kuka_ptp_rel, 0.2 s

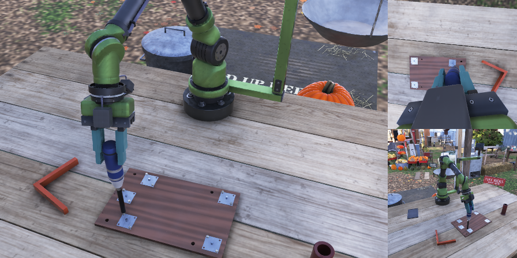R joints 20 22 17 89 -13 59 -39, 509 -36 968, 34 10 -93, 28 -96 0, 34. Camera 966 331 1502, -72 -29 -64, -36 93 -1

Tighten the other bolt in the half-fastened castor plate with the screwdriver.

PTP_REL {A1 -1.03, A2 -0.08, A3 -1.04, A4 0.59, A5 -0.44, A6 -1.24, A7 3.88}
GRIP(0.4)
